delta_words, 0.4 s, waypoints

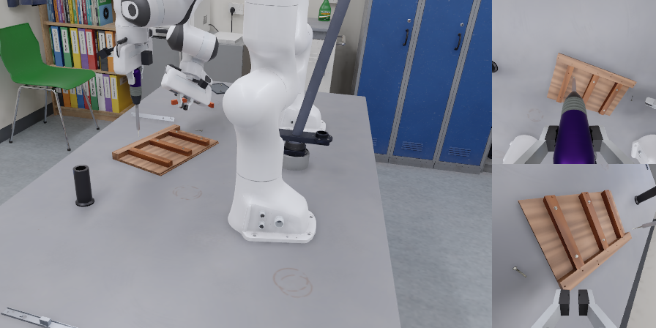R -199 532 1549, -12 75 -65, -73 -51 -46, 10. L -315 375 1327, 1 100 0, 19 0 98, 35. Camera 632, 2 44 90, 100 -5 0

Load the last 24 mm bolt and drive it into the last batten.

R right 25 down 15 away 6 tipaway 22 ccw 17 tipleft 6 open 1 L left 3 down 26 near 16 tipaway 0 close 34
